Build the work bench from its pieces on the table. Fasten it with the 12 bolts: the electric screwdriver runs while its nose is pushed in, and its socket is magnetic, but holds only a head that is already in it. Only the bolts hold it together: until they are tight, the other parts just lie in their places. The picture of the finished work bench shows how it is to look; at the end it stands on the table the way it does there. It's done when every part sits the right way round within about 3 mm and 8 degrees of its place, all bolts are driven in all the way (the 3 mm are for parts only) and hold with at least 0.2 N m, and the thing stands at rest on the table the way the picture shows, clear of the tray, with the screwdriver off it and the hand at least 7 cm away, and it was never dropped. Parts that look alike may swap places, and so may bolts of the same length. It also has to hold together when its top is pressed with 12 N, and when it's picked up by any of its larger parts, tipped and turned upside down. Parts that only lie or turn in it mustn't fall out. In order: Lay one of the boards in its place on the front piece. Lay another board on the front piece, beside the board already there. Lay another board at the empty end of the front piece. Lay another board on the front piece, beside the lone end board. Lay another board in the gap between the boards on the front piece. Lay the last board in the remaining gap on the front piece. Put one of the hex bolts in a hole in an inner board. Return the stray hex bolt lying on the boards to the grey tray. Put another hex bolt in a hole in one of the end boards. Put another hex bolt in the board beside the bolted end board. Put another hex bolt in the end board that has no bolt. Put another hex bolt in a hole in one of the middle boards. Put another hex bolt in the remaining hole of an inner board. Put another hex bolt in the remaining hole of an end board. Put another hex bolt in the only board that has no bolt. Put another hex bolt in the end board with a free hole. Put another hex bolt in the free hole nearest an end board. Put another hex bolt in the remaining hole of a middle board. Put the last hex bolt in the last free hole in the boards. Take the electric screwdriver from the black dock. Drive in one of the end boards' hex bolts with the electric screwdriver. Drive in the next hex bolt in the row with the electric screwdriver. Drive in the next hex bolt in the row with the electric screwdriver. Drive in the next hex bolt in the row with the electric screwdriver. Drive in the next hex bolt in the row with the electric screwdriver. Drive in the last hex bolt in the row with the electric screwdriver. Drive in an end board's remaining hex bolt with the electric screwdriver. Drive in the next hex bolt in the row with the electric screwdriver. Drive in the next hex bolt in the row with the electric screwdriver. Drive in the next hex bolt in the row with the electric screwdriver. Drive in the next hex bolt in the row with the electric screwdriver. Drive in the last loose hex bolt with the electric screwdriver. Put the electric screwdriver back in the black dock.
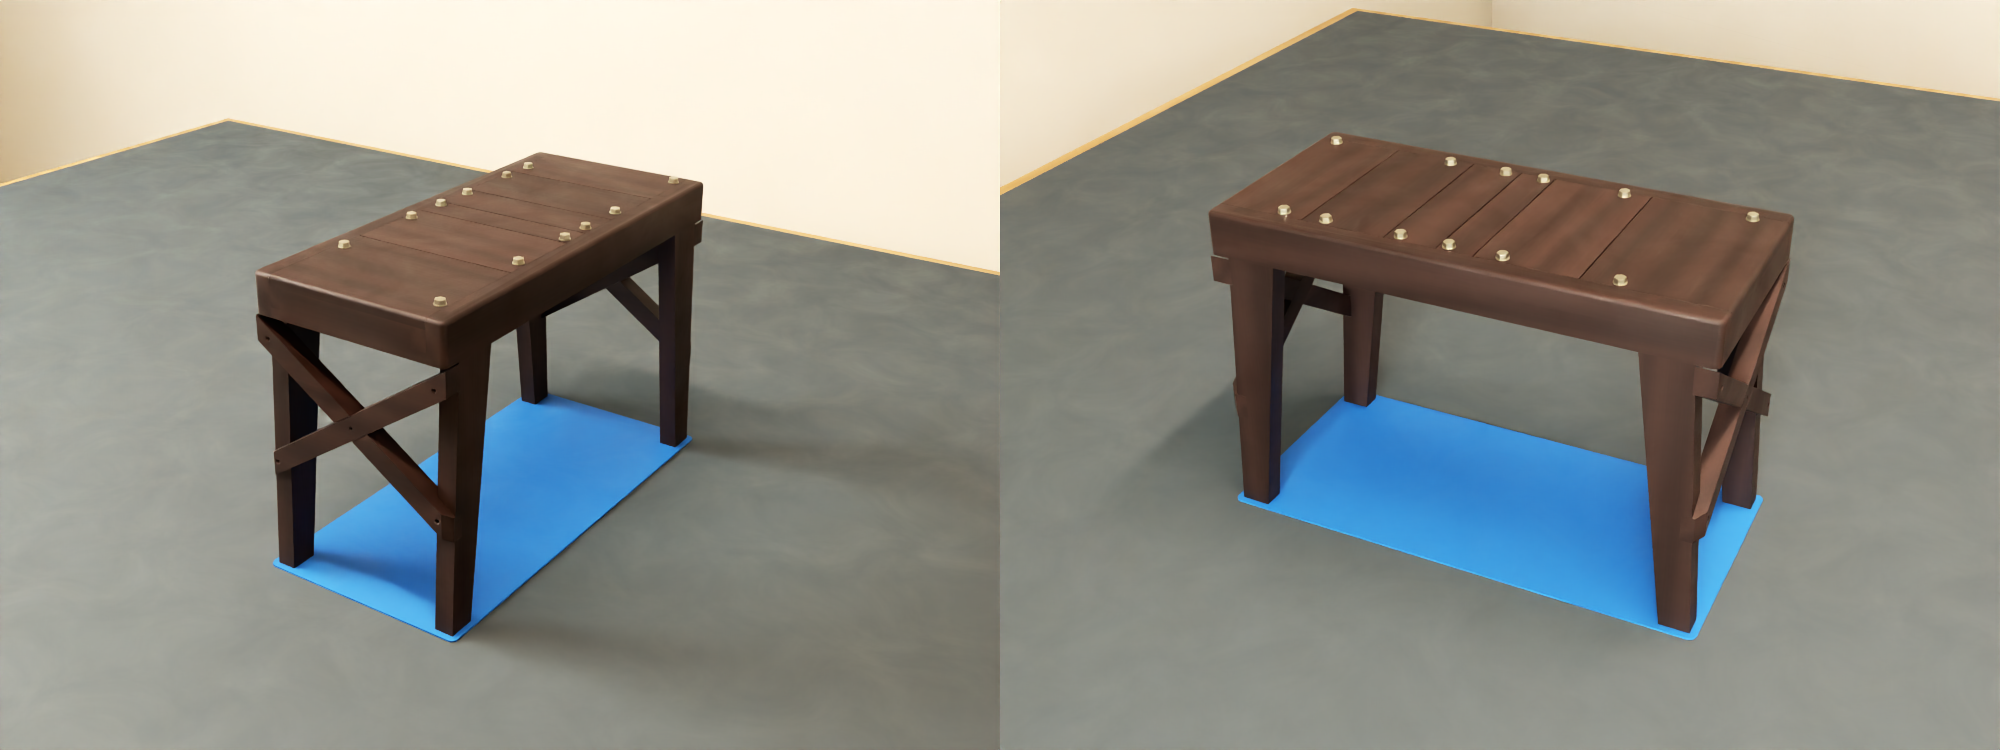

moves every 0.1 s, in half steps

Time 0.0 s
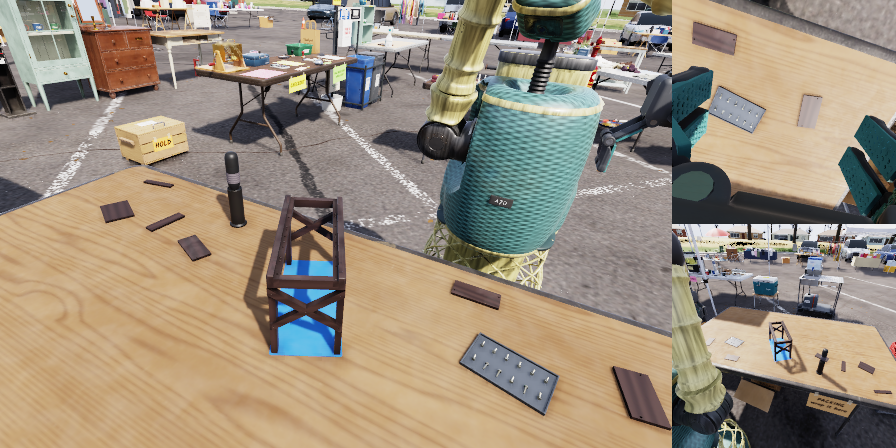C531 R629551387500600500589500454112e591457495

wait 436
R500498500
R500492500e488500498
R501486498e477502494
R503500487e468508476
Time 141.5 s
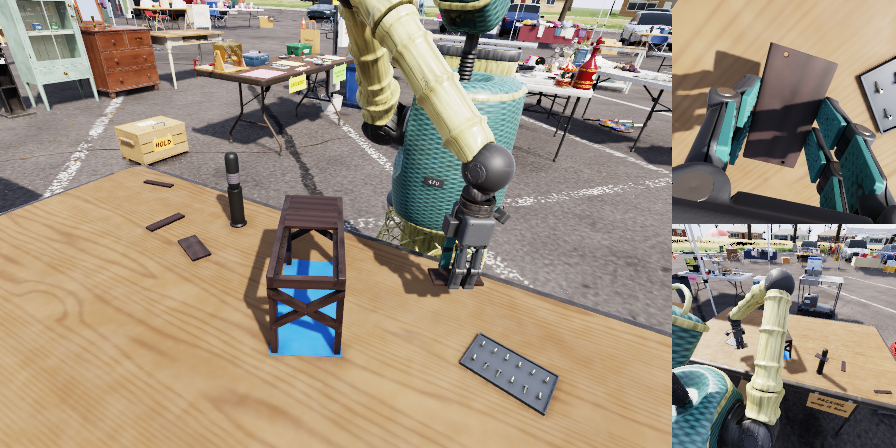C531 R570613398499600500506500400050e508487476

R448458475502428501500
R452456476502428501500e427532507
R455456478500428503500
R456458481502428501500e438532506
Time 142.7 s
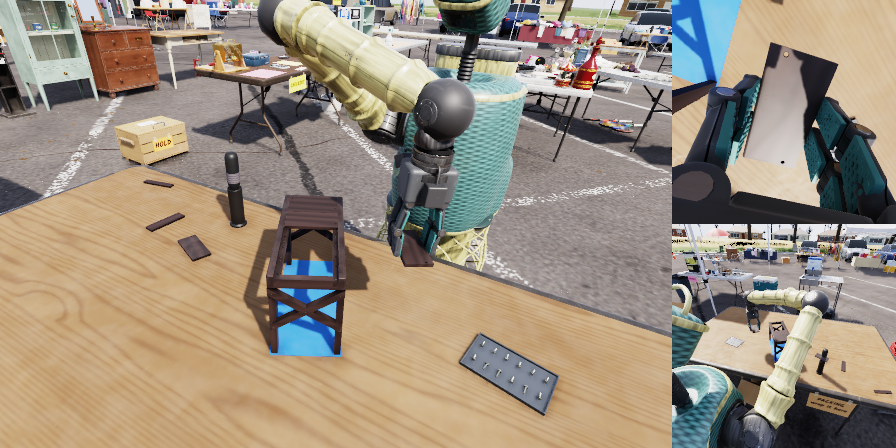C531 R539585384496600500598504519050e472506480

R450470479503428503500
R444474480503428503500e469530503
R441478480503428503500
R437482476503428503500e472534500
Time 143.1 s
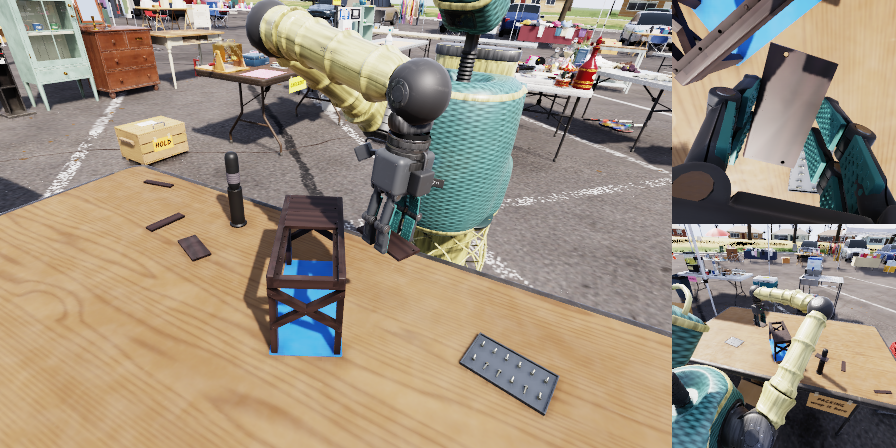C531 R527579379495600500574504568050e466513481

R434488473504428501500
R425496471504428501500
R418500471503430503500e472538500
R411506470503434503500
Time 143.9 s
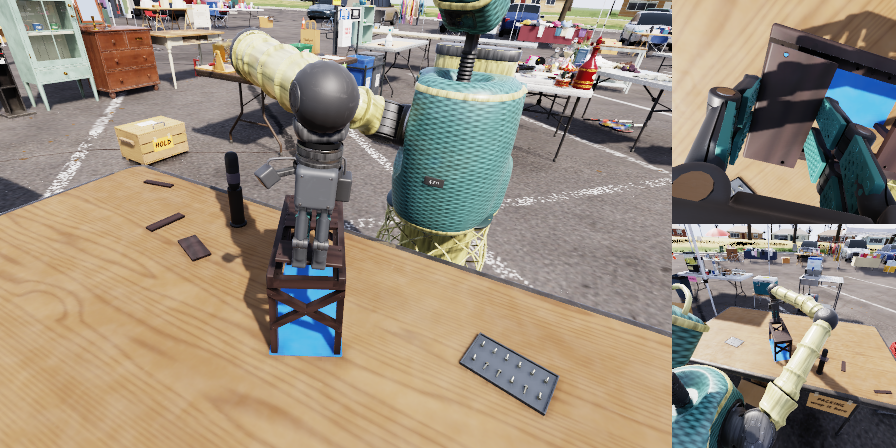C531 R495581368493600500500500600050e456527480

R495514496
R501506498500500500500
hold
hold
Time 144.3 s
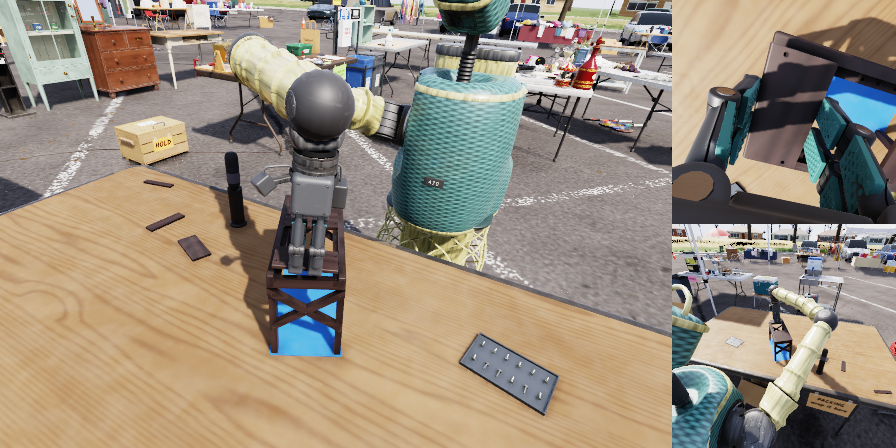C531 R495583367493600500499500600050e455529480

hold
R502498501
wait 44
R500502500
R501506498
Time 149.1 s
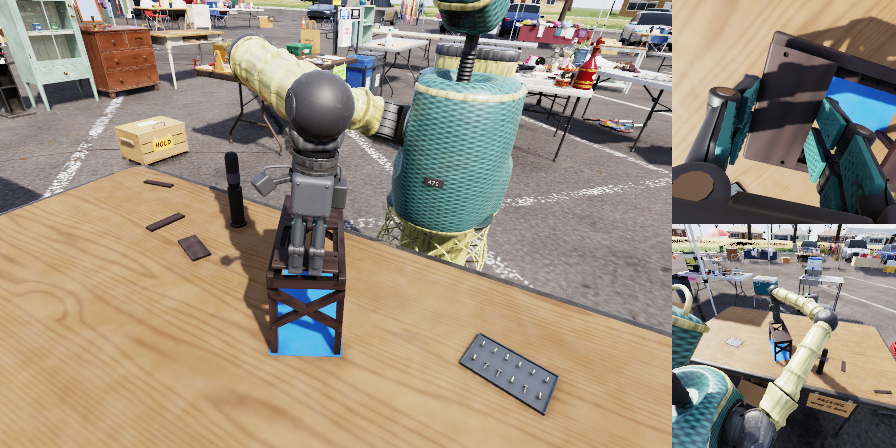C531 R495583367493600500499500600050e455529480

R501512498
R500514500
R502510501
R504506501
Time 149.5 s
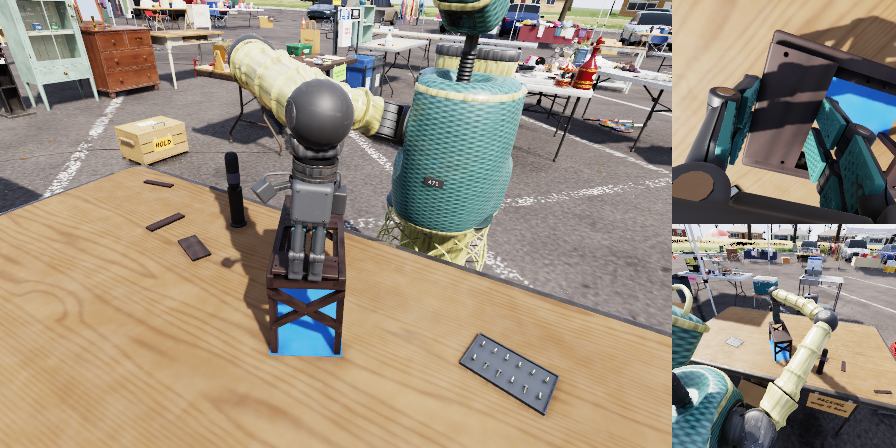C531 R495585367493600500499500600050e455529480

R506504499
R506502499501500498500
hold
R503500500501500496500
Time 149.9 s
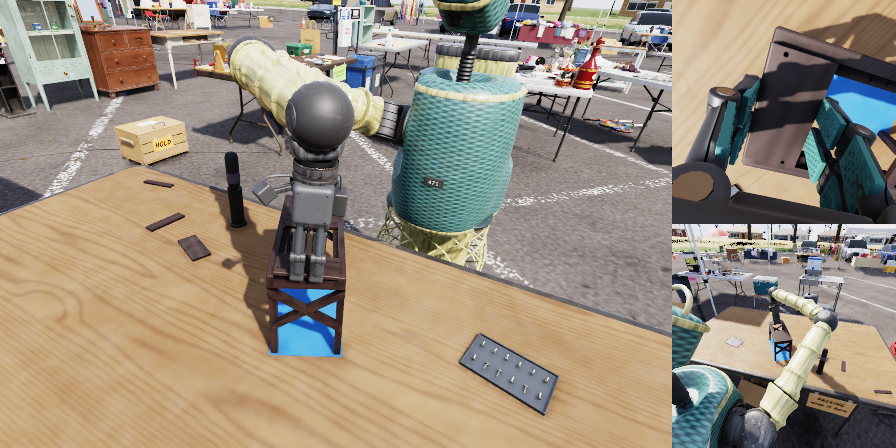C531 R495586367494600501499499600050e455530479

R503502500499500494500
R503502500499500494500
R502502501499500494500
R502502501499500494500
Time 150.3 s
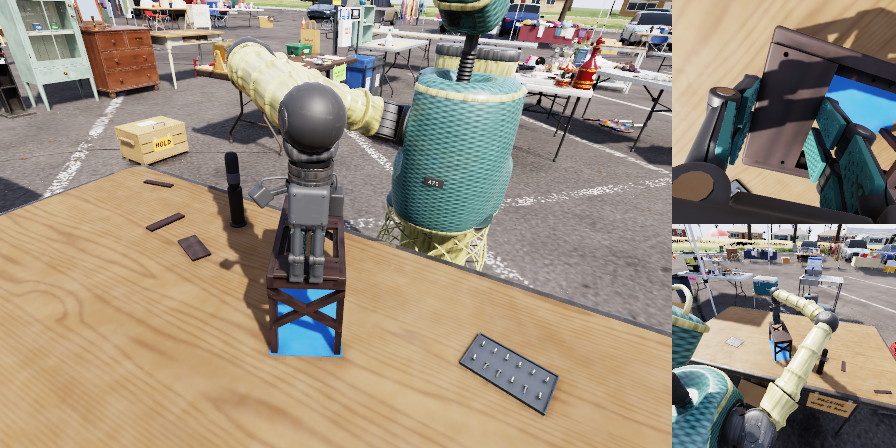C531 R495586367498600501499499600050e454531480

hold
R501502498500500497500
R501502498
R500504500
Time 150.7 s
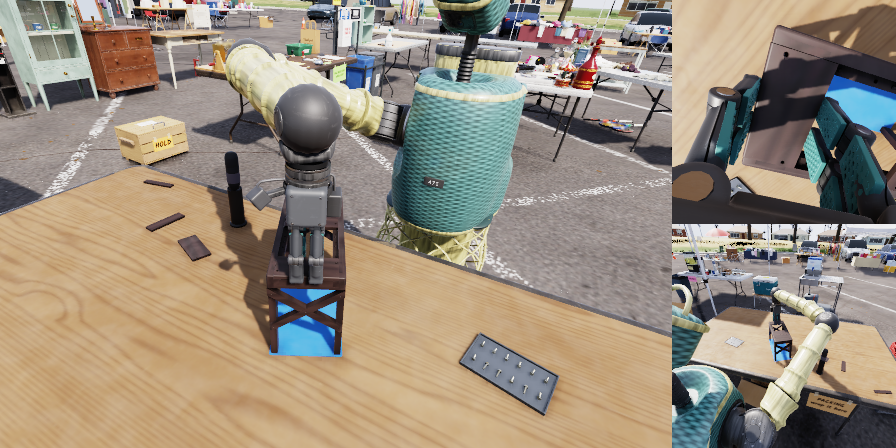C531 R495587367500600501499499600050e453532480

hold
hold
R501502498
hold
hold
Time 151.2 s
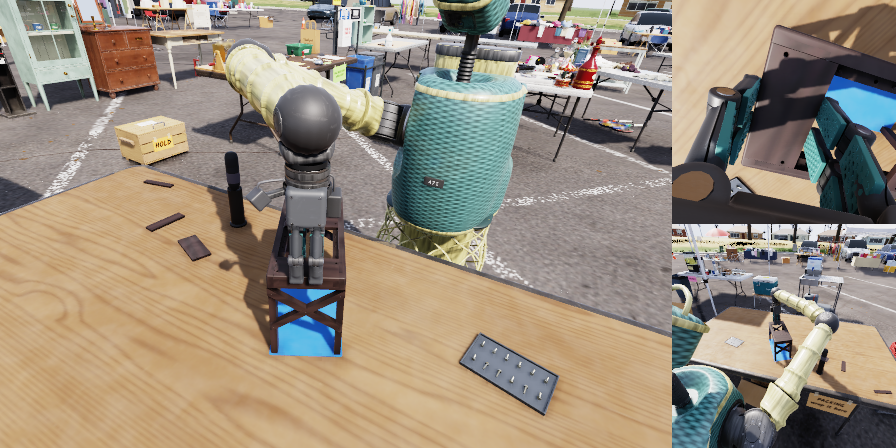C531 R495587367500600501499499600050e453532480

R501502498500500500515
R501502498500500500509
hold
hold
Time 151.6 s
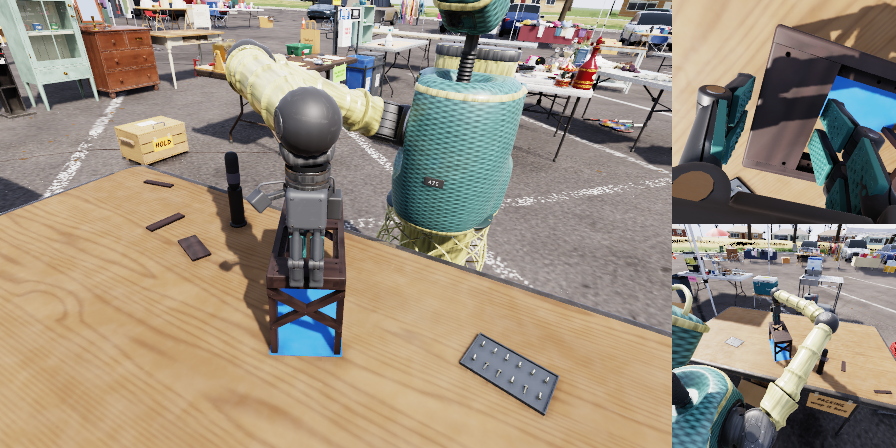C531 R495588367500600501499499600059e453532480

hold
hold
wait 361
R500494500
R499484502
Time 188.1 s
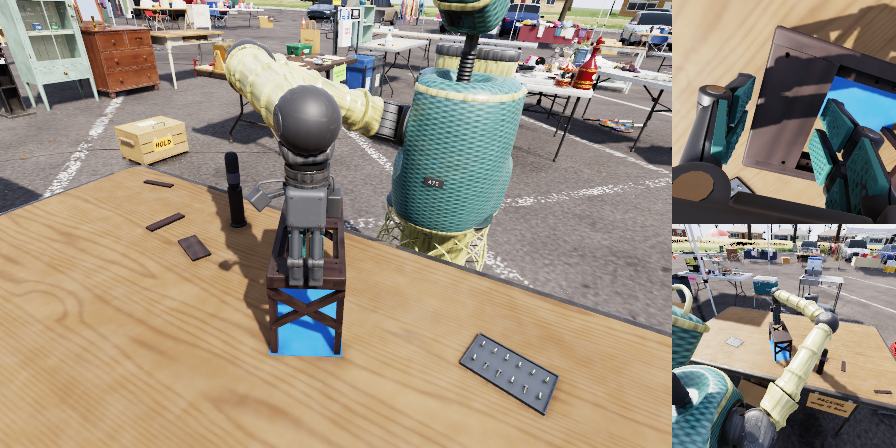C531 R495587367500600501499499600059e453532480

R489474509e494494510
R475468521500502500503
R451470534500508500500
R432474547500512500500e461496556
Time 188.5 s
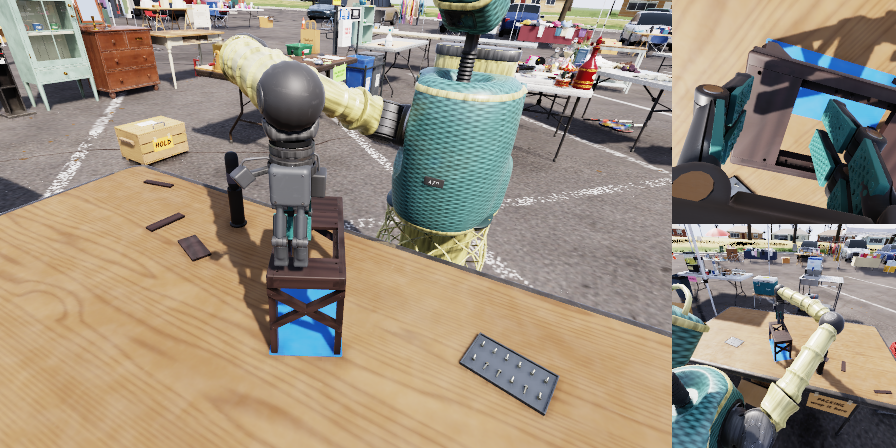C531 R487581373500600501503499600062e450530485

R419482560500516500500
R414492566500520500500e453504575
R415502567500524500500
R420514568502526501500e454512577
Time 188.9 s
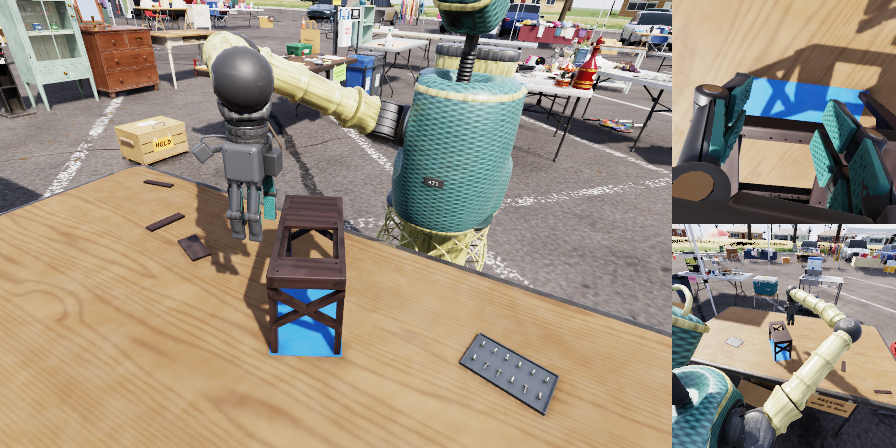C531 R469580387500600500518500598062e440531501

R424524569502528501500
R427536569500530500500e457522576
R430546569500532500500
R432554569503534500500e465532573
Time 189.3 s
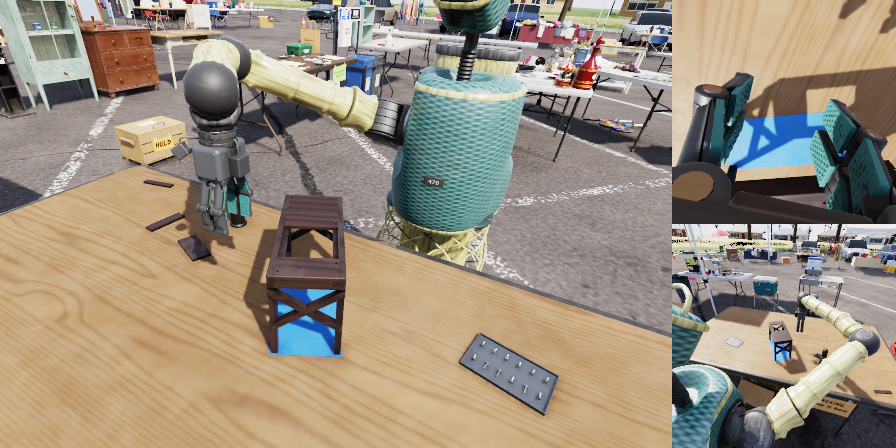C531 R453588402500600500540500591062e430535518

R436558567503532500500
R439564564500532500500
R441564565500530500500e471536569
R441562565502528501500
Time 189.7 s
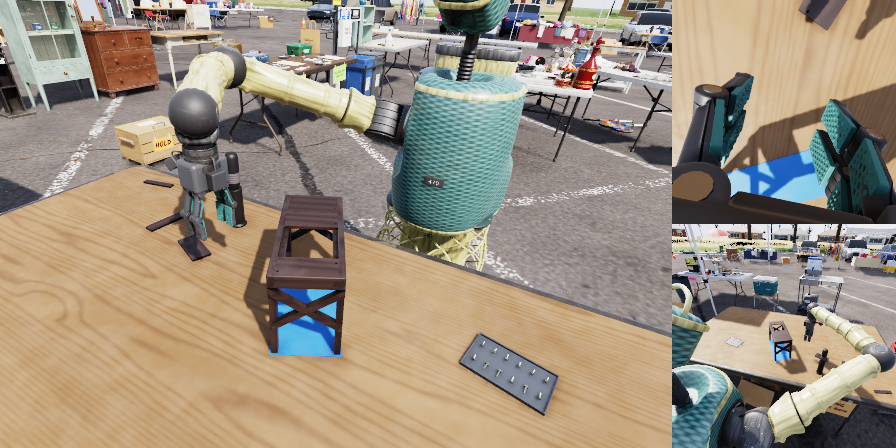C531 R439602416500600500561500580062e424542534

R442564563502528501500
R442564563500526500500e482542568
R445562563500520500500
R444564560500516500500
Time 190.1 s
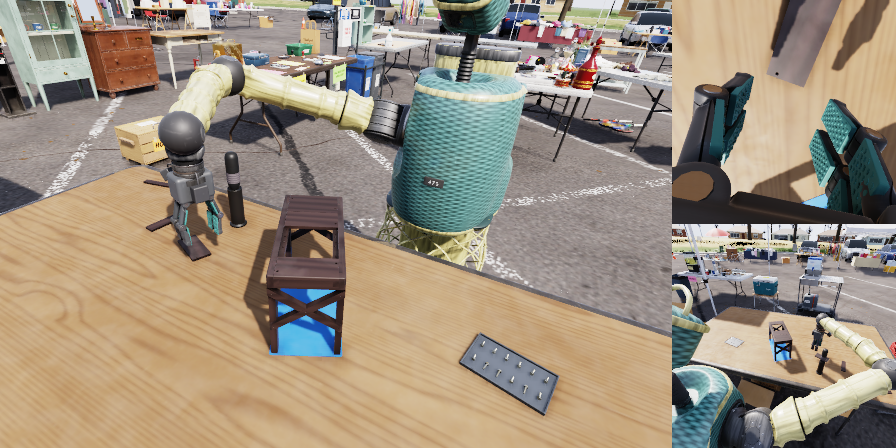C531 R428615428500600500573500569062e420551548

R457562548502512501500
R473558532e493532530
R487546515500502500500
R495530506
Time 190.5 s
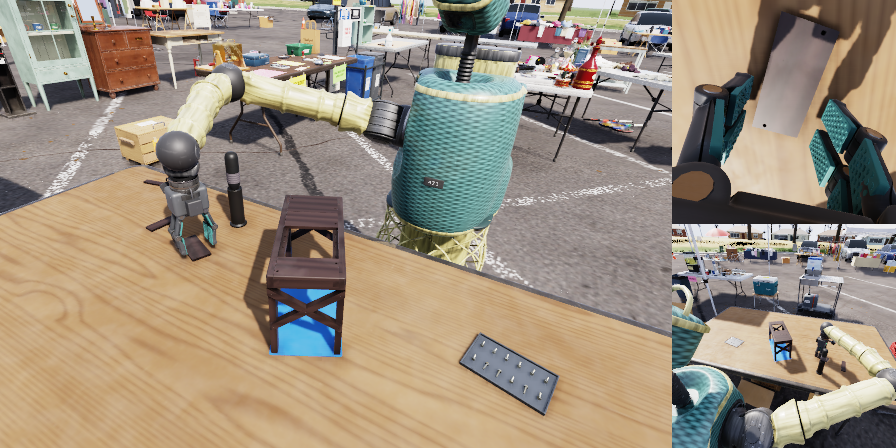C531 R420628436500600500576500564062e418557556

R499514502
R501504498
hold
hold
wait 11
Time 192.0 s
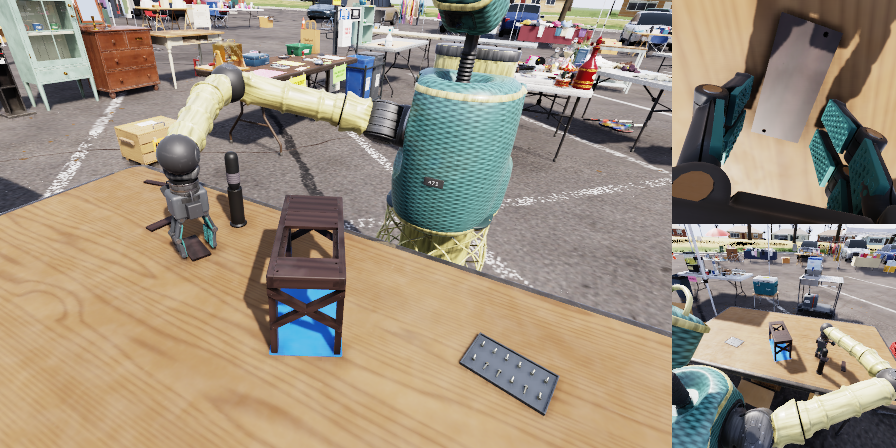C531 R420629436500600500576500564062e418558556

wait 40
R502500501
R502504501
R500510500
R500514500
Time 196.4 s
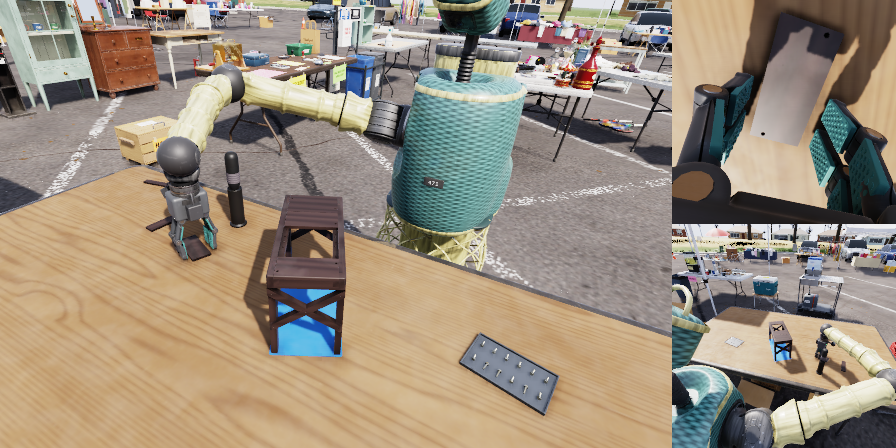C531 R420631436500600500576500564062e418558556

R500512500
hold
R501502498
R501500498500500500460
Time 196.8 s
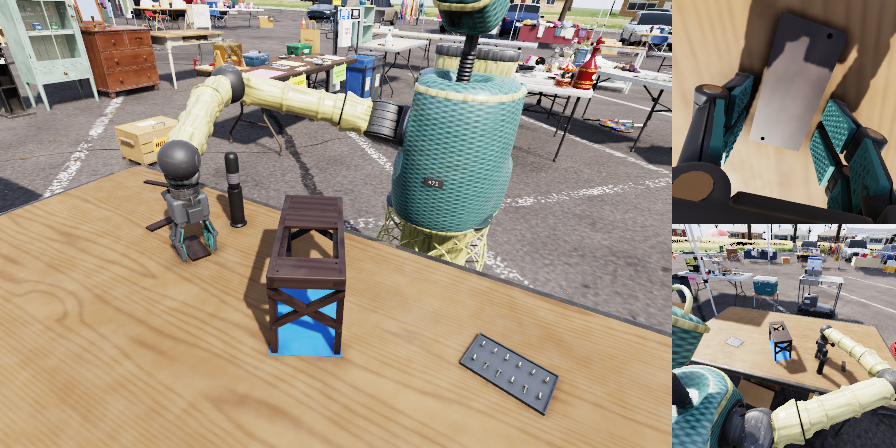C531 R420632436500600500576500564062e418558555

R502500501500500500460
R502498501500500500460
R501498498500500500490
R501498498500500500490
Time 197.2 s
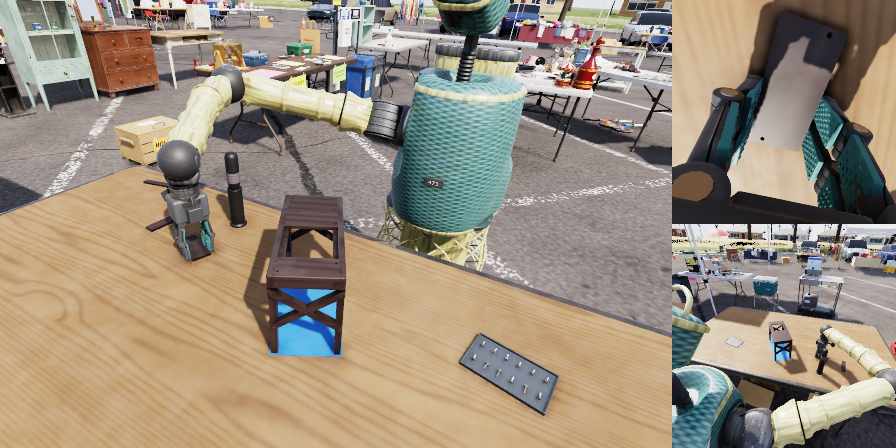C531 R420632436500600500576500564047e418558555

R503498500500500500490
R502498501
hold
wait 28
R501490498
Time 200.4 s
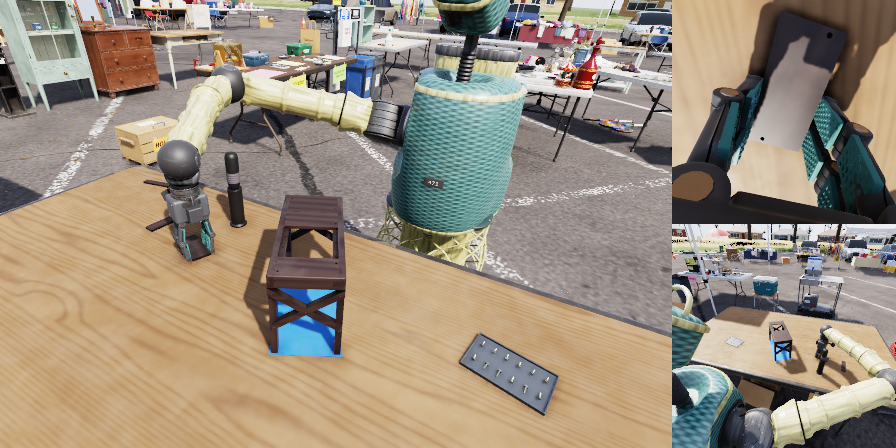C531 R420632436501600500576500564047e418558555

R503480497
R511464491500504503500
R519450480502510501500
R535438464502522501500e505474465
